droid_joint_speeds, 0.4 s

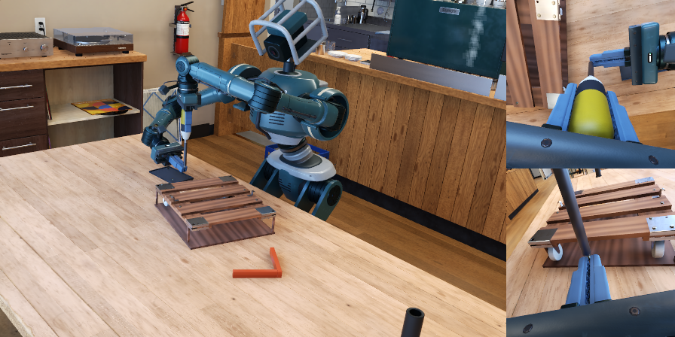R joints 43 56 -60 103 -43 49 -83, 419 -90 90, 0 96 -28, 100 0 0, 2. L joints 106 0 -85 77 -74 99 -125, 418 -78 244, -2 1 -100, -41 -91 0, 35. Torso joints 300. Base. Camera 1506 1363 803, -65 -66 -36, -73 68 8

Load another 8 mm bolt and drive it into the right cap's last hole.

[0.00, 0.00, 0.00, 0.00, 0.00, 0.00, 0.00, 1.00, 0.00, 0.01, -0.02, 0.02, 0.01, -0.03, 0.27, 1.00, 0.000, 0.000, 0.000, 0.000]
